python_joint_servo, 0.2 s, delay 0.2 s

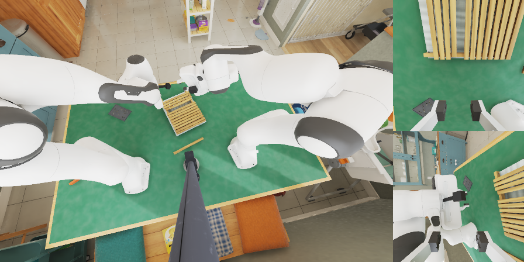R joints 12 -29 26 159 115 45 -42, 382 -39 320, 26 88 -40, -2 -40 -91, 50. L joints 47 -13 -14 152 -4 40 -38, 404 132 214, 0 -1 -100, -96 -28 0, 34. Camera -105 -11 887, 35 -7 -93, -21 -98 0
right.servo_j([0.217, -0.501, 0.453, 2.776, 1.999, 0.784, -0.734])
right.gripper.move(0.050)
left.servo_j([0.813, -0.224, -0.237, 2.658, -0.069, 0.697, -0.655])
left.gripper.move(0.034)

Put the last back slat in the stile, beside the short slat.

right.servo_j([0.306, -0.483, 0.525, 2.787, 1.935, 0.659, -0.370])
left.servo_j([0.813, -0.226, -0.236, 2.661, -0.070, 0.696, -0.654])
